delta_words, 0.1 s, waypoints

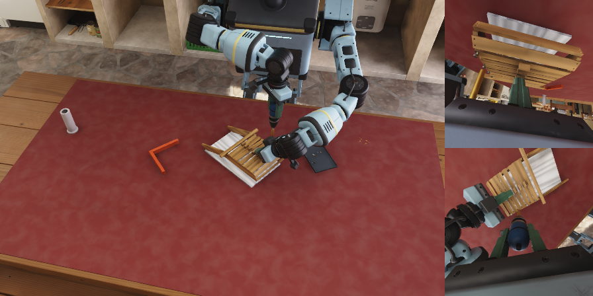R 155 971 1062, 0 100 0, -45 0 89, 36. L 103 1130 1012, -49 69 53, -73 0 -68, 0. Base. Camera 1241, -2 74 67, 100 3 0

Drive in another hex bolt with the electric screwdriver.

R down 4 tipaway 0 close 10 L right 3 down 11 away 1 tipright 1 B500500500
